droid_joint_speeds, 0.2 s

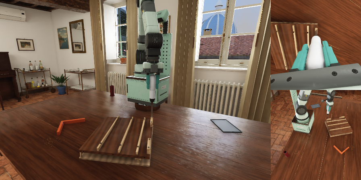R joints -27 18 12 130 -7 34 7, 274 186 239, -2 -1 -100, -62 79 0, 34. Camera 928 534 406, -80 -55 -24, -57 82 -1

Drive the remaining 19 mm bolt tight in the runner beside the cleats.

[0.03, -0.05, 0.01, -0.02, 0.02, 0.07, -0.04, 1.00]
